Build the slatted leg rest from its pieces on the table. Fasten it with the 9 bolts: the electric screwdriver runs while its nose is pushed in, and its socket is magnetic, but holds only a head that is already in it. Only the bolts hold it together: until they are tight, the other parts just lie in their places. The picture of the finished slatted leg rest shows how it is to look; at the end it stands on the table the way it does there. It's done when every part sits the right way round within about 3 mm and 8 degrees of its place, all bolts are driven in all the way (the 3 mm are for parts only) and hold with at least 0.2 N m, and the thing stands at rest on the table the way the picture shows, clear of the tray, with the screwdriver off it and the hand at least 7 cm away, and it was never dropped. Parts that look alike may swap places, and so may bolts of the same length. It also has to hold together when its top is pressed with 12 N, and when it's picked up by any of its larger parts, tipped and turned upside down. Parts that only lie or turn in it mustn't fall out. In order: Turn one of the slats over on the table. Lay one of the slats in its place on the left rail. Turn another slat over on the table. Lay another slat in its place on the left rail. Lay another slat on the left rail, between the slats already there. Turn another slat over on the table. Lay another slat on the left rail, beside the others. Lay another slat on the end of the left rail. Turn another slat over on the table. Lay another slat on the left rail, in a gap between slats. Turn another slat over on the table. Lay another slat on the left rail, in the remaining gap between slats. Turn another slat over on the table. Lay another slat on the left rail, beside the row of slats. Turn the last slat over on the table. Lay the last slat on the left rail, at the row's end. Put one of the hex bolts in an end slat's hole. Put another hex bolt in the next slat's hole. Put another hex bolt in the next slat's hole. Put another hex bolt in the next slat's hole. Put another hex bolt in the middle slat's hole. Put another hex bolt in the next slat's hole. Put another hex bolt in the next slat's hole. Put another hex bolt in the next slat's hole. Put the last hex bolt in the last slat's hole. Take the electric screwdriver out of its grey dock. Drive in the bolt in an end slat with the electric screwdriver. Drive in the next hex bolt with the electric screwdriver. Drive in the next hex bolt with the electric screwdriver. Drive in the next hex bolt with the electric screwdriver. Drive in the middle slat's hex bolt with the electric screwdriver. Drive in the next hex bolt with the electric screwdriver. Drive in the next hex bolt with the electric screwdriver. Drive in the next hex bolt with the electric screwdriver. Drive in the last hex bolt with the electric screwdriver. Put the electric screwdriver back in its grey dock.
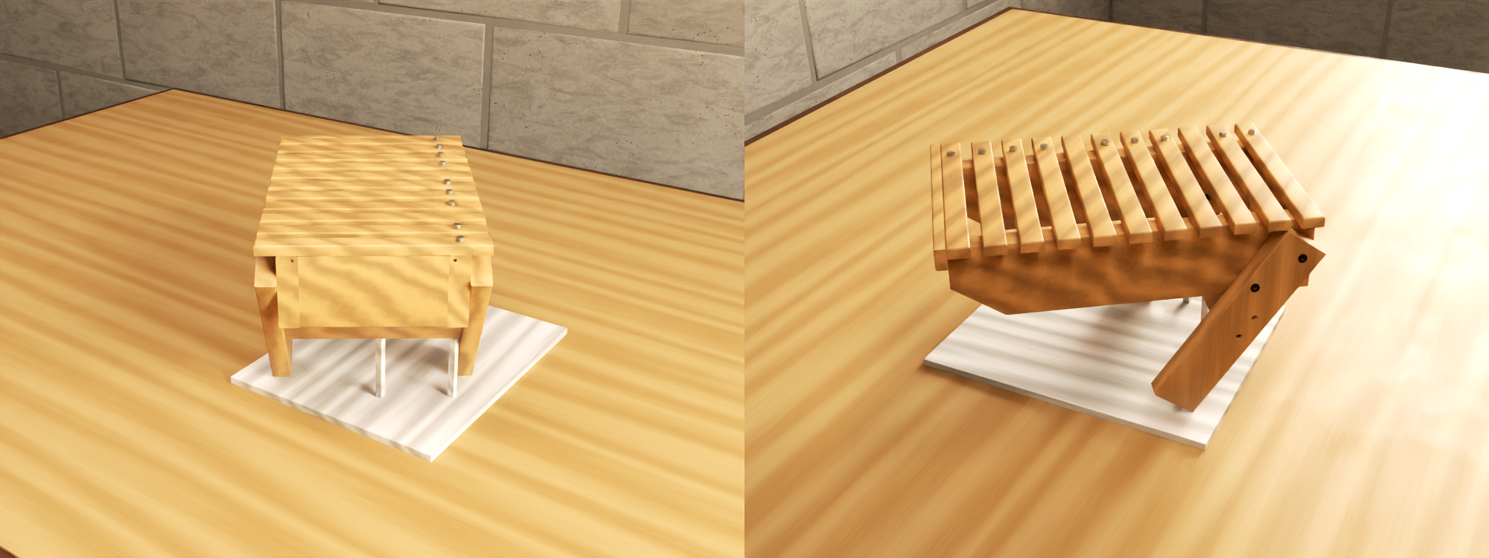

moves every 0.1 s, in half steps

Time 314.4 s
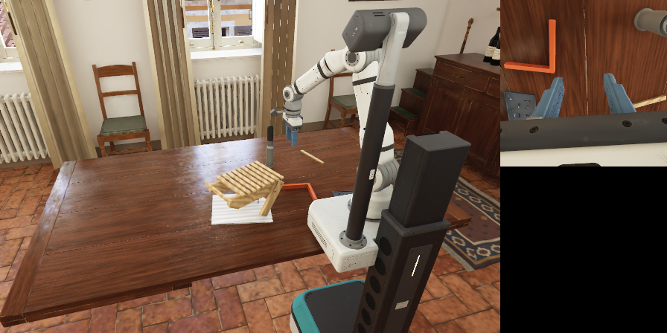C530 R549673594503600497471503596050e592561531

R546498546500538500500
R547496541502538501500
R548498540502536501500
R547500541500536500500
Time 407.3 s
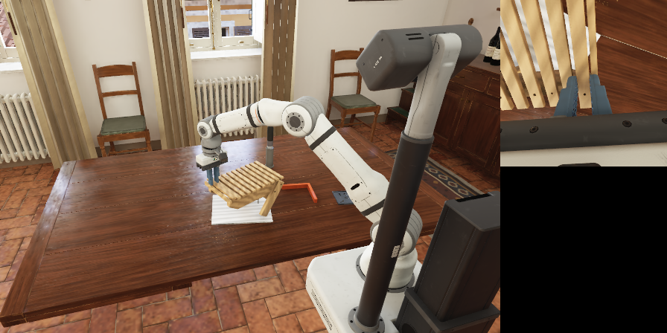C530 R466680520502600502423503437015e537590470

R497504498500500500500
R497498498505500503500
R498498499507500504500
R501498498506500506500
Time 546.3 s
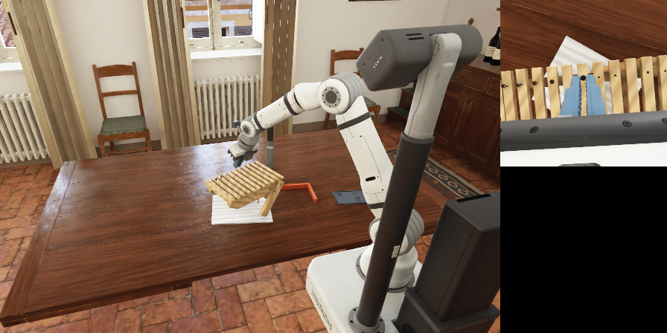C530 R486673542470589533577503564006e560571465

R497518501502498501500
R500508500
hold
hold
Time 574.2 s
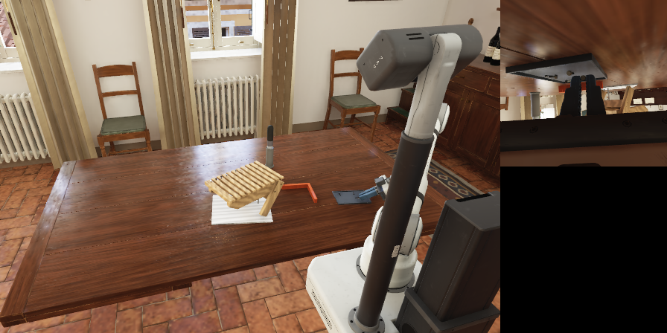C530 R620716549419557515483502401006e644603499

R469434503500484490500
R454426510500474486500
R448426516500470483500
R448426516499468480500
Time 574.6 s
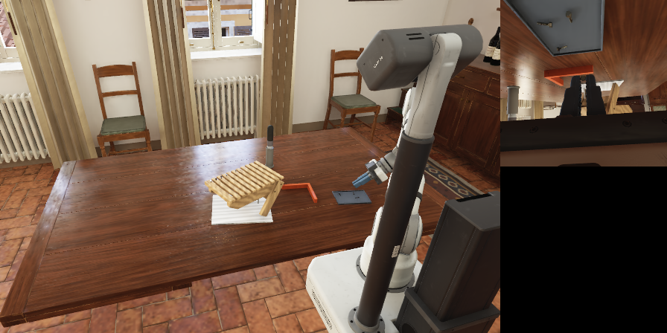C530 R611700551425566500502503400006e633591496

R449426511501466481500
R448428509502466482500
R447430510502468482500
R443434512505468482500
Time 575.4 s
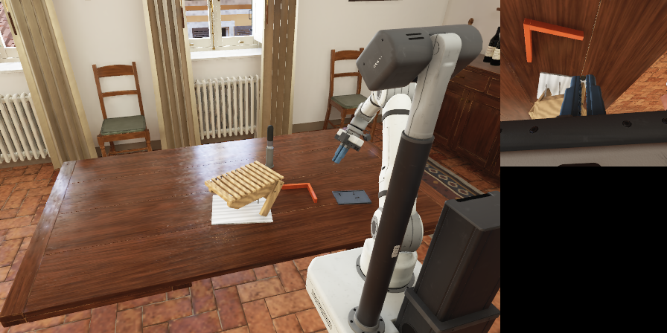C530 R588675555452585475549503413006e608578491

R447468507511468483500
R445472506512468486500
R442474507512468486500
R441480506512468486500
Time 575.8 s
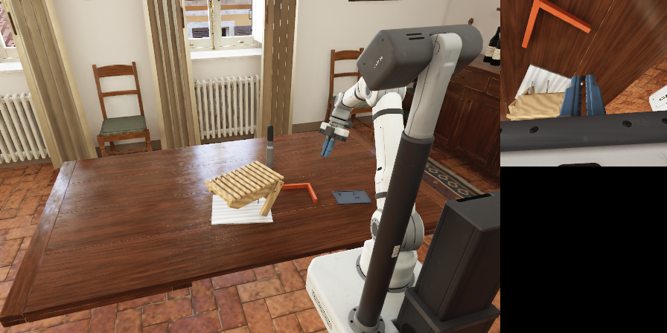C530 R576670557469591474569503428006e599576489

R441486506513468487500
R441492506515468488500
R442494504517468490500
R440496503517466490500
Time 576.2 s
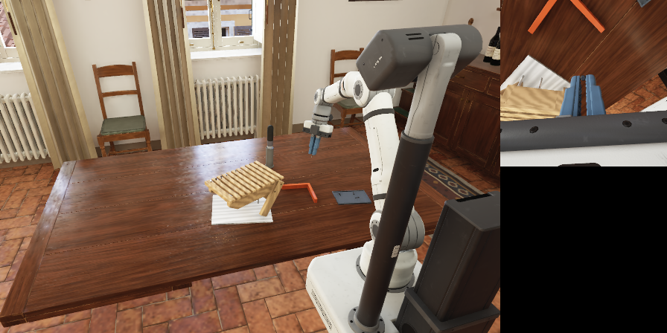C530 R564668558483596478584503447006e590575487

R441498501517466490500
R438500502518468491500
R437500501519468493500
R436498498518468495500
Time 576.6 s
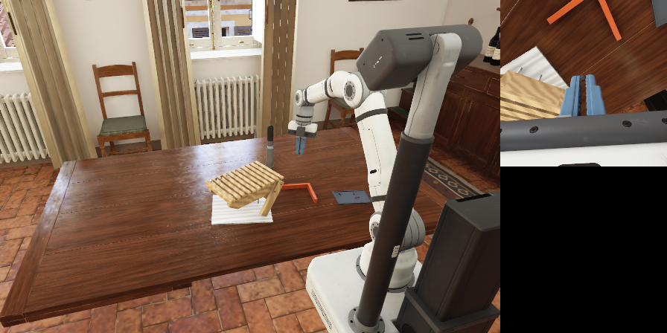C530 R550668558493599488595503469006e582574483

R436498498518468495500
R435500497519468496500
R436500495519468496500
R435500492520468499500
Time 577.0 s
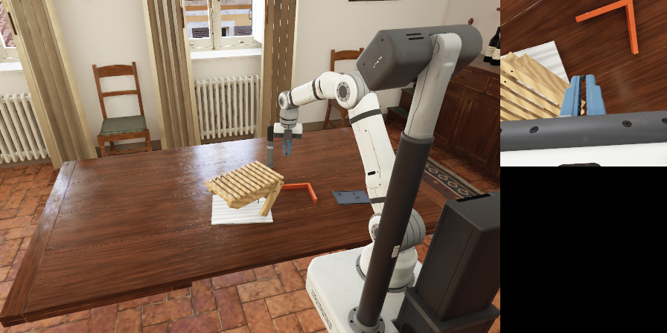C530 R537668557498600501600503493006e575573479

R433500491519468501500
R433502488519466501500
R434504484519466501500
R434504484519468503500
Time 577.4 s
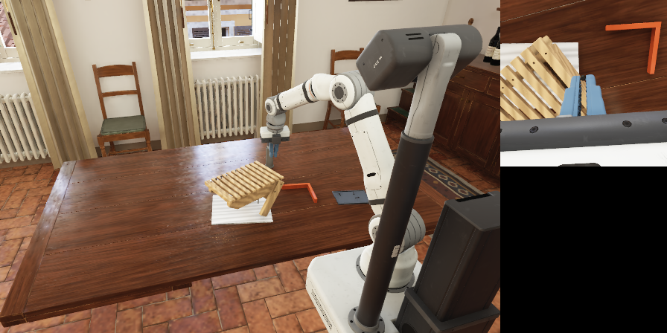C530 R522669554495599514598502518006e570572474

R432502486520468506500
R432502483520468506500
R432502478517468507500
R434500477517468507500
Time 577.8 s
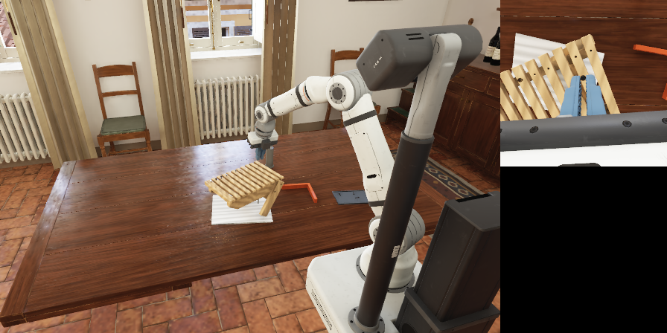C530 R508669550486596525591503541006e567571469

R434498480518466510500
R434498480518468510500
R436502481515472510500
R448516484512478508500
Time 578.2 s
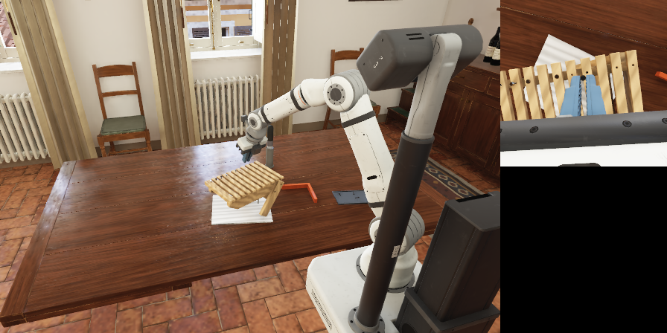C530 R494669546473591532580502560006e564570466

R468532490507484504500
R486532493502492504500
R496524495
hold
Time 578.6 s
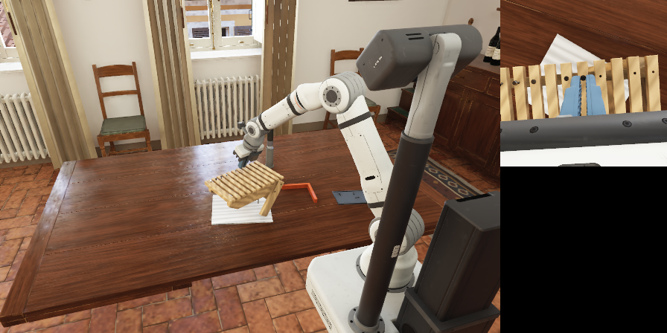C530 R491675545470590533577502564006e562572467

R500504500
hold
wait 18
R501502498
hold
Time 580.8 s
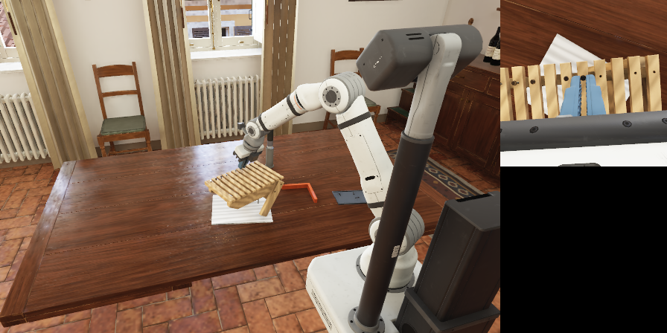C530 R491676545470590532577503564006e561572467

R500502500
R500502500
R500502500
R500502500
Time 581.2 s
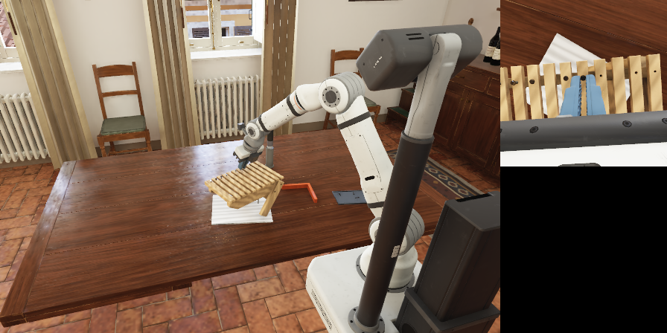C530 R491676545470590533577503564006e561572467

R500502500
hold
R501502498
hold
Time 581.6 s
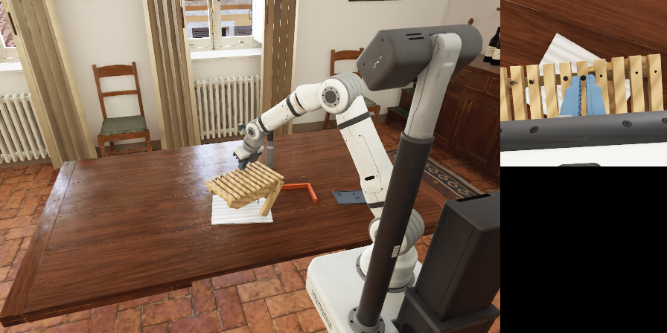C530 R491677545470590532577503564006e561572467

R498502499
R498502499
R500502500
R500502500
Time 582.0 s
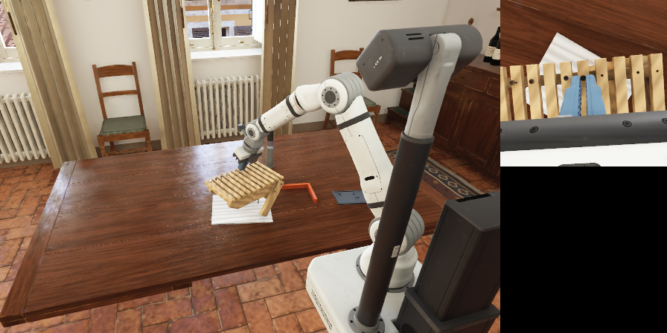C530 R491677545470590533577502564006e561572468

R500502500
R500502500
hold
hold
R501502498
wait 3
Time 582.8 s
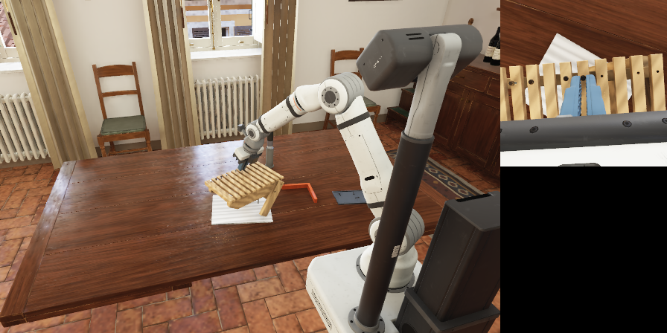C530 R490677545470589533577502564006e561572468

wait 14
R501500498
R501498498
R500496500
R500494500
R499494502
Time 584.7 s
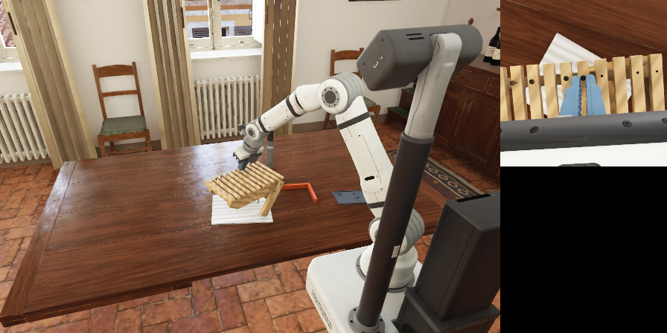C530 R490677545470590532577502564006e561572467

hold
hold
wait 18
R500502500
hold
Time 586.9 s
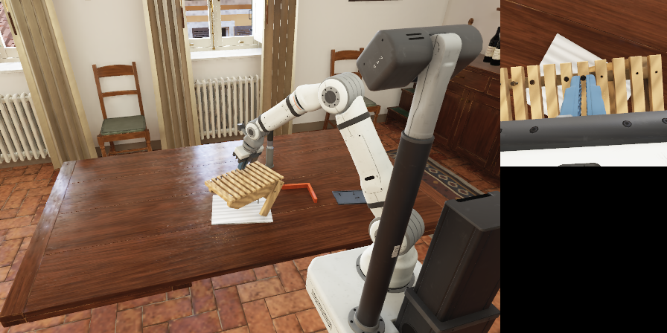C530 R490677545470590533577503564006e561572467

R500502500
R500502500
hold
R500502500
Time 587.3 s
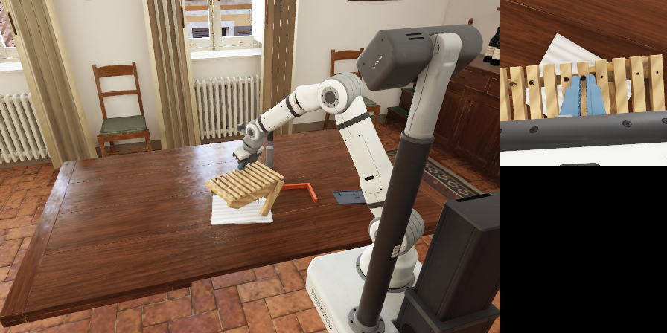C530 R490677545470590533577502564006e561572468

R502502501
hold
R500502500
hold
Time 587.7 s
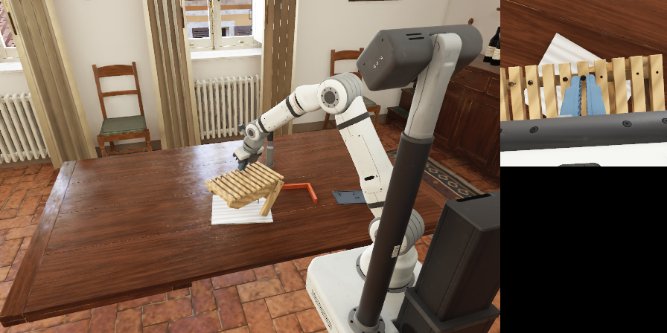C530 R490677545470590532577503564006e561573468

hold
hold
hold
hold
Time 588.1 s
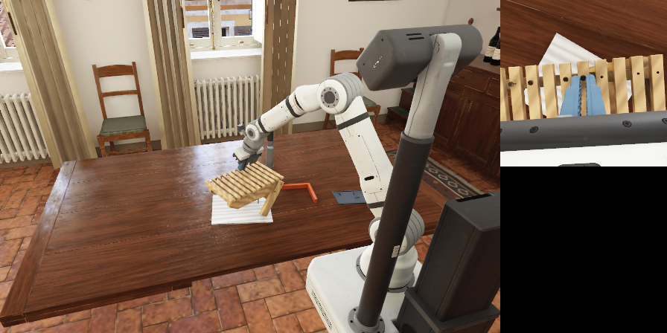C530 R490678545470590532577502564006e561573468

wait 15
R500502500
hold
R500502500
hold
hold
